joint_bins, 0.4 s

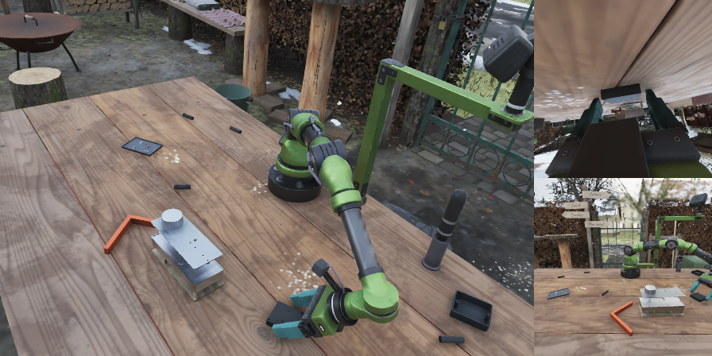R joints -56 72 16 48 -93 122 -82, 337 376 24, 32 -67 -67, 90 43 0, 79. Camera 760 763 756, -53 -63 -56, -79 60 7

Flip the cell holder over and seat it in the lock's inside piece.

128 129 128 127 128 128 128 213
